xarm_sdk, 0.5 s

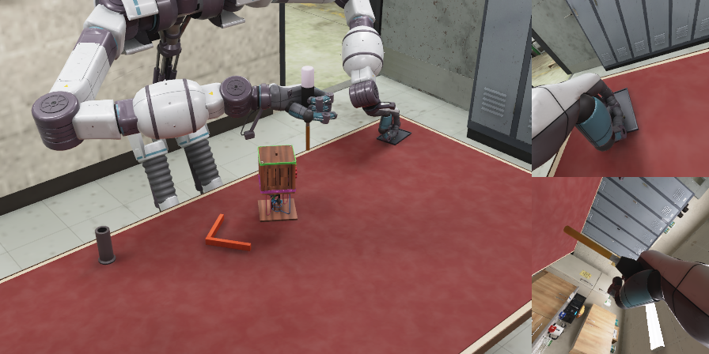R 778 -16 425, 96 27 -2, -27 96 0, 0, tips 47 76 128, 29 49 83, 7 48 82. L 450 596 1, 16 9 -98, 32 -95 -3, 0, tips 25 -50 133, 28 -65 135, 9 -54 85. Base. Camera 1909 -1137 1180, -67 53 -51, 63 78 -2
right.set_servo_cartesian([777.9, -16.1, 425.1, -177.3, 88.9, -161.9])
right.set_gripper_position(0)
right.move_thumb(47.4, 75.5, 128.5)
right.move_index(29.3, 48.9, 83.2)
right.move_middle(7.3, 48.0, 82.5)
left.set_servo_cartesian([449.7, 596.0, 1.3, -178.1, -10.3, 18.3])
left.set_gripper_position(0)
left.move_thumb(24.5, -49.8, 132.8)
left.move_index(28.3, -65.4, 135.3)
left.move_middle(9.0, -54.3, 84.8)
base.move(0.0, 0.0, 0.0)

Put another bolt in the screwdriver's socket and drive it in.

right.set_servo_cartesian([777.8, -15.8, 425.4, -177.8, 88.5, -162.4])
right.move_thumb(46.1, 79.2, 126.5)
right.move_index(29.7, 54.8, 73.1)
right.move_middle(7.5, 56.0, 72.5)
left.set_servo_cartesian([449.6, 596.2, 4.2, -178.1, -10.2, 18.3])
left.move_thumb(25.2, -53.0, 131.2)
left.move_index(28.7, -62.0, 133.6)
left.move_middle(9.0, -54.2, 85.6)
base.move(0.0, -0.2, 0.0)
